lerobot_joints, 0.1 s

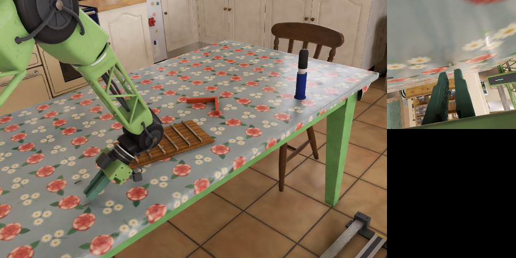R joints -1 59 94 26 79 14, 758 110 21, -70 42 -58, -51 -86 0, 12. Torso joints 609. Base. Camera 250 -506 633, 77 40 -50, 43 -90 -7
{"j1.pos": -0.6, "j2.pos": 58.7, "j3.pos": 93.9, "j4.pos": 25.7, "j5.pos": 78.8, "j6.pos": 14.2, "grip.pos": 12, "t1.pos": 609.0, "forward.pos": 0.0, "left.pos": 0.0, "turn_left.pos": 0.0}

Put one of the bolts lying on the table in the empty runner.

{"j1.pos": -0.8, "j2.pos": 58.8, "j3.pos": 94.9, "j4.pos": 25.9, "j5.pos": 77.8, "j6.pos": 13.8, "grip.pos": 12, "t1.pos": 609.0, "forward.pos": 0.0, "left.pos": 0.0, "turn_left.pos": 0.0}
